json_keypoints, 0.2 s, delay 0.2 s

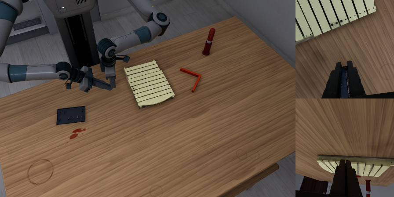R 568 -1 78, 26 74 -62, -94 34 0, 2. L 574 19 103, 0 1 -100, 94 -34 0, 14. Base. Camera 1363 -197 1133, -50 27 -82, 46 89 2
{"right": {"points": [536.3, -89.1, 152.7, 578.0, -4.3, 78.1, 557.5, 3.1, 78.1]}, "left": {"points": [574.2, 18.9, 222.8, 590.3, 13.7, 102.8, 558.4, 25.2, 102.8]}, "base": [0.0, 0.0, 0.000]}

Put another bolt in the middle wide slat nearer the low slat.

{"right": {"points": [536.3, -89.1, 152.8, 577.2, -3.9, 78.1, 558.4, 2.8, 78.1]}, "left": {"points": [573.8, 19.0, 219.8, 590.1, 13.8, 99.8, 558.1, 25.3, 99.8]}}
